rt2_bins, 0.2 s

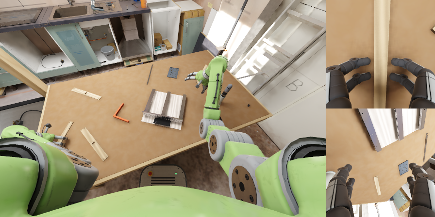R 662 -226 962, 40 15 -91, 50 79 35, 126, tips 18 -74 147, 18 74 147, -18 74 147, -18 -74 147. L 323 706 761, 17 -2 -98, -11 -99 0, 41, tips 18 28 131, 18 -28 130, -18 -28 130, -18 28 130. Base. Head 0 58. Camera 102 2 1536, 53 0 -85, 0 -100 0

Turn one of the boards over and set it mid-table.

0 128 128 128 128 128 128 0 128 128 128 128 128 128 128 128 128 128 128 128 128 128 128 128 128 128 172 128 128 128 128 128 128 128 127 129 128 130 129 128 128 128 128 128
